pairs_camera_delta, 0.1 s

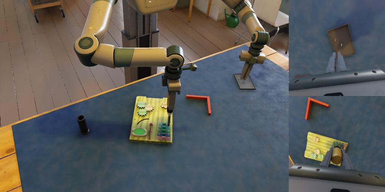R 122 36 1085, 2 72 69, 5 69 -72, 34. L 602 -112 1435, -10 78 62, 98 18 -7, 8. Base. Camera 1736, 0 -72 -69

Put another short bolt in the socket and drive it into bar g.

R: position x=+0 y=-1 z=-1 grip=-34 | L: position x=+23 y=+7 z=+22 rotation rx=+0.1 ry=+10.6 rz=+3.4 grip=+1 | base forward=+0 left=+0 turn_left=+0.0
